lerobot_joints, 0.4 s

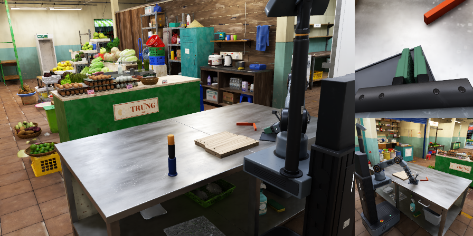R joints 56 58 94 88 59 32, 482 -334 785, 83 31 -47, 35 -94 0, 6. Torso joints 455. Base. Camera -700 1111 1415, 81 -51 -28, -54 -84 -4
{"j1.pos": 55.8, "j2.pos": 58.1, "j3.pos": 93.9, "j4.pos": 87.8, "j5.pos": 58.9, "j6.pos": 32.3, "grip.pos": 6, "t1.pos": 455.0, "forward.pos": 0.0, "left.pos": 0.0, "turn_left.pos": 0.0}

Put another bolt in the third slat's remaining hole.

{"j1.pos": 48.4, "j2.pos": 48.6, "j3.pos": 99.3, "j4.pos": 75.8, "j5.pos": 47.3, "j6.pos": 44.1, "grip.pos": 0, "t1.pos": 455.0, "forward.pos": 0.0, "left.pos": 0.0, "turn_left.pos": 0.0}
